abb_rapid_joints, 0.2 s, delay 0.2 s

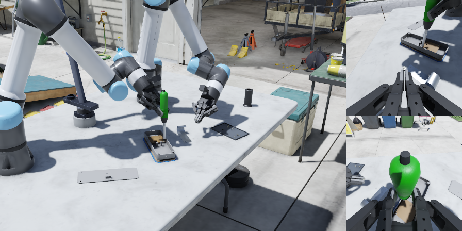R joints 57 22 119 172 134 49, 402 46 157, 79 -8 -61, -10 -100 1, 31. L joints -18 11 137 129 33 60, 485 205 87, 8 -85 -52, -100 -4 -9, 2. Camera 1243 -1134 758, -51 76 -40, 83 56 2
T_ROB_R: MoveAbsJ [57.1,21.8,119.4,171.6,134.5,49.5], vmax, fine, tool0;
T_ROB_R: g_MoveTo 31.5;
T_ROB_L: MoveAbsJ [-18.0,11.5,137.1,128.8,33.4,60.5], vmax, fine, tool0;
T_ROB_L: g_MoveTo 1.7;

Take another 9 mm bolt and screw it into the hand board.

T_ROB_R: MoveAbsJ [57.2,21.7,119.4,171.6,134.6,49.5], vmax, fine, tool0;
T_ROB_R: g_MoveTo 21.7;
T_ROB_L: MoveAbsJ [-19.0,13.5,141.0,132.3,27.8,65.1], vmax, fine, tool0;
T_ROB_L: g_MoveTo 0.0;
